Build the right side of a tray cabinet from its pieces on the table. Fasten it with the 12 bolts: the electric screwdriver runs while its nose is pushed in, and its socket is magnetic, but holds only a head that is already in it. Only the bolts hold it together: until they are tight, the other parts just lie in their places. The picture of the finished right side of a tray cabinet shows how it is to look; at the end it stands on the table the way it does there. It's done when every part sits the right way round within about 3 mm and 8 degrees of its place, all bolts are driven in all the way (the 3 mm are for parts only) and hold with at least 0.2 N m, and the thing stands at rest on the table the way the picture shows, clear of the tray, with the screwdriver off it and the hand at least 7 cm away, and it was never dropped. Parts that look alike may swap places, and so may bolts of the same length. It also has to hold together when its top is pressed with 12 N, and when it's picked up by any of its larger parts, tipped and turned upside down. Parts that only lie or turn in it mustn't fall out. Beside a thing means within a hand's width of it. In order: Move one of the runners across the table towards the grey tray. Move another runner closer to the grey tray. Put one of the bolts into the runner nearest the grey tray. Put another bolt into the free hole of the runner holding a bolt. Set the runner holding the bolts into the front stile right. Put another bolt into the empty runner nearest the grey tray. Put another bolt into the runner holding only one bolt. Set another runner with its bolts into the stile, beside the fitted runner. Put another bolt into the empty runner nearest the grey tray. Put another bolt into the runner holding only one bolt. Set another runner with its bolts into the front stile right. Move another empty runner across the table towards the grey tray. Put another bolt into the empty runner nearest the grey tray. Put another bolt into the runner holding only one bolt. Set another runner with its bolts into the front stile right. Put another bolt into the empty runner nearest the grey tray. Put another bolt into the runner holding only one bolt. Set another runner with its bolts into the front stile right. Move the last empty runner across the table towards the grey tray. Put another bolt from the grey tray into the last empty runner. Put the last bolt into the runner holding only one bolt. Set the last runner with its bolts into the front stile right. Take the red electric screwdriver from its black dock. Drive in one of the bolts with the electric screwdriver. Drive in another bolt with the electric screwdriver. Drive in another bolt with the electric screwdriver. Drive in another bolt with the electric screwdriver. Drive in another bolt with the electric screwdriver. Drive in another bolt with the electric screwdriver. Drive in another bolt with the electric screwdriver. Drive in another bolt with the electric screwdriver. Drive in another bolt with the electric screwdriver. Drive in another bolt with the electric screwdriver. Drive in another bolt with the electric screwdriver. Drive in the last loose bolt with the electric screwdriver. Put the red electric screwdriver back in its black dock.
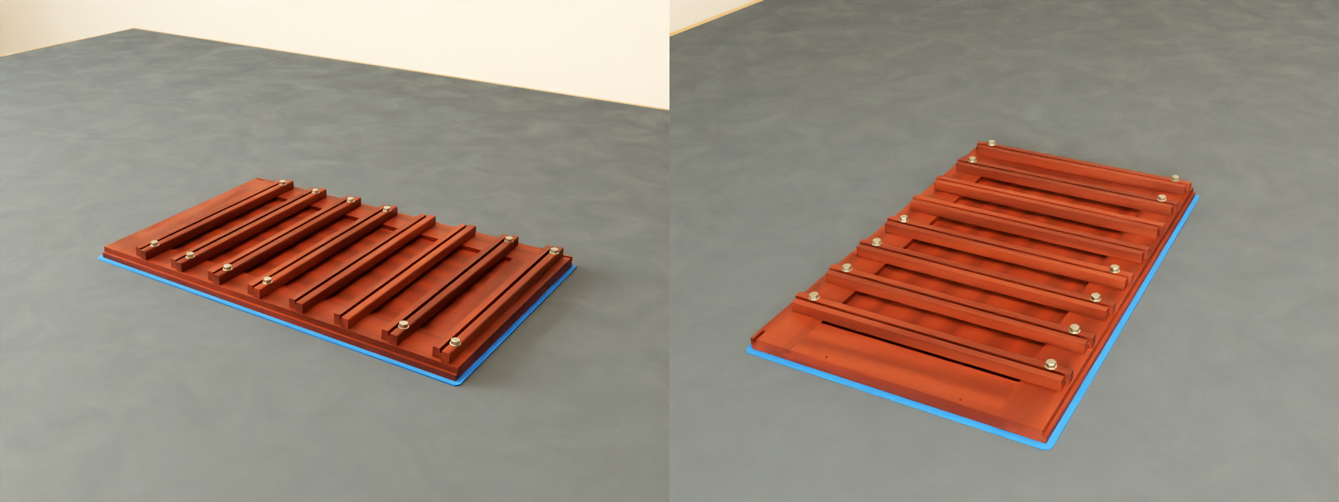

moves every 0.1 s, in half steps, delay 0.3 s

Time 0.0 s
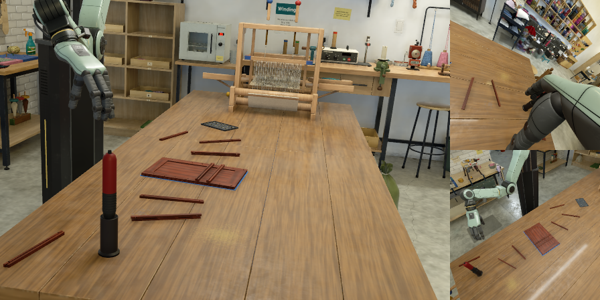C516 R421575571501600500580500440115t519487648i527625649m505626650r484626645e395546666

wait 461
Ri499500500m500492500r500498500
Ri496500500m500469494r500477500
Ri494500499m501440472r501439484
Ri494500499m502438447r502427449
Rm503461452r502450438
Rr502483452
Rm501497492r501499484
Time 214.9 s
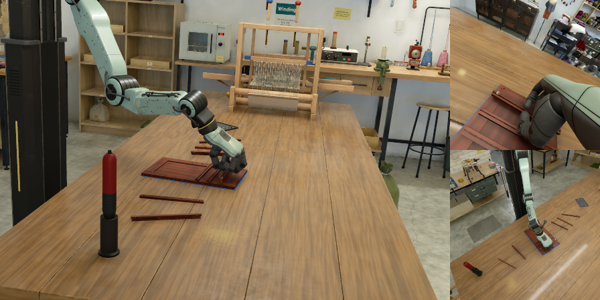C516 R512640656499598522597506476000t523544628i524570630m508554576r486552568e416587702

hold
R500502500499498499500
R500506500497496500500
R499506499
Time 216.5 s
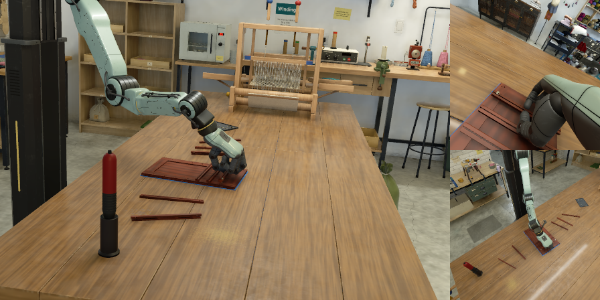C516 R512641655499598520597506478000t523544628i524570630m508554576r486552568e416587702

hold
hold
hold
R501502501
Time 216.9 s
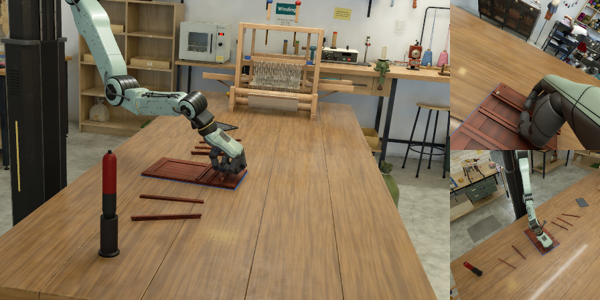C516 R512641655499598520597506478000t523544628i524570630m508554576r486552568e416587702

R501508501
R500510500
hold
hold
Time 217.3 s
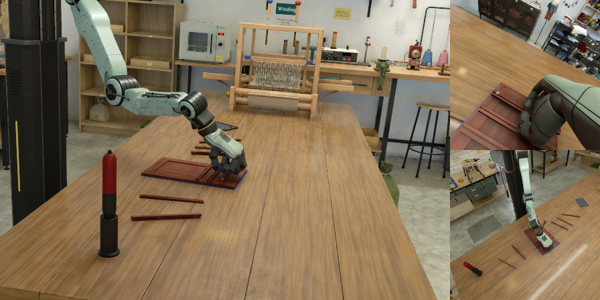C516 R512642655499598520597506478000t523544628i524570630m508554576r486552568e416587702

hold
hold
hold
Rt500506498
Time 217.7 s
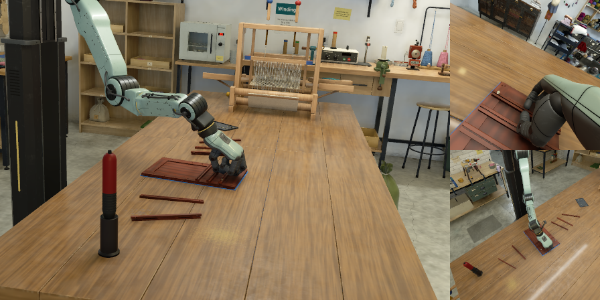C516 R512643655499598520597506478000t523544628i524570630m508554576r486552568e416587702

hold
hold
hold
hold
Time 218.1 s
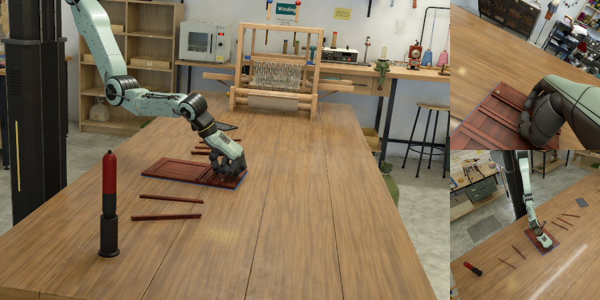C516 R512643655499598520597506478000t523544629i525570630m508554576r486552568e416587702

hold
hold
hold
hold
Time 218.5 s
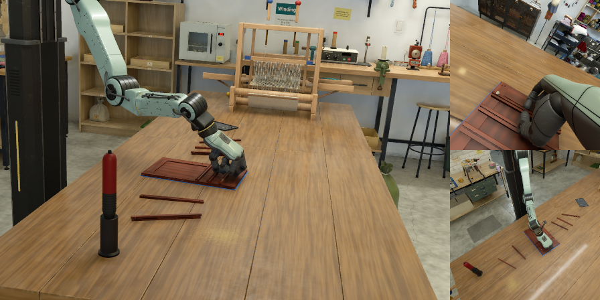C516 R512643655499598520597506478000t523543629i525570630m508554576r486552568e416587702

R499498501t501506497
R499498501501500499500
hold
hold
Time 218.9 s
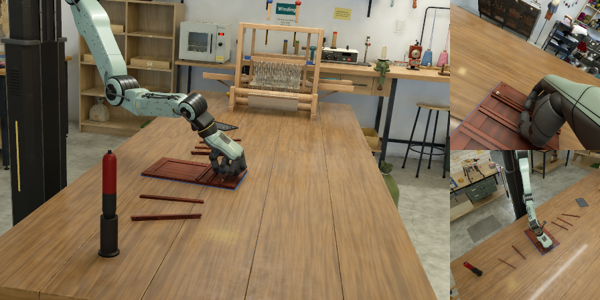C516 R512643655499598520597506478000t523543629i525570630m508554576r486552568e416587702

hold
hold
hold
hold
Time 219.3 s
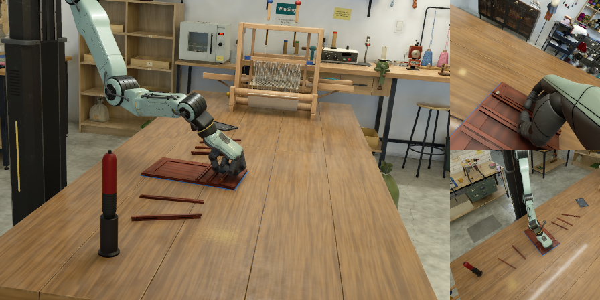C516 R512643656499598521597505478000t523543629i525570630m508554576r486552568e416587702

Ri501494497
hold
hold
hold
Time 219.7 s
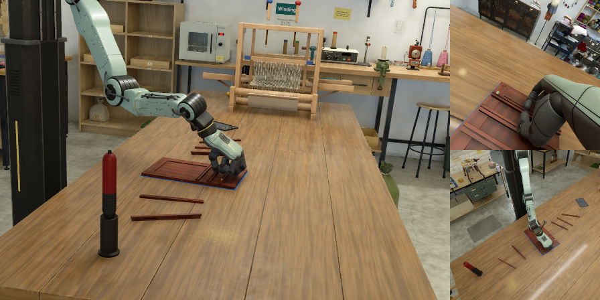C516 R512643656499598521597505478000t523543629i525570630m508554576r486552568e416587702

hold
hold
hold
hold
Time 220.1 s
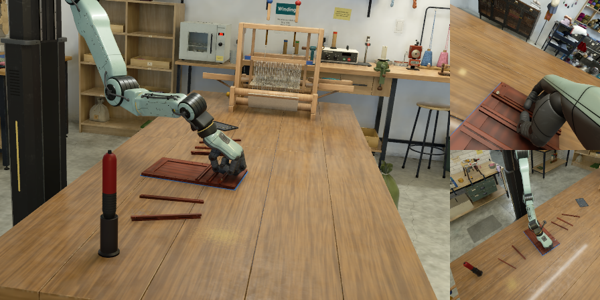C516 R512643656499598521597505478000t523543629i525570630m508554576r486552568e416587702

hold
hold
R501500499503500500500t500507496
hold
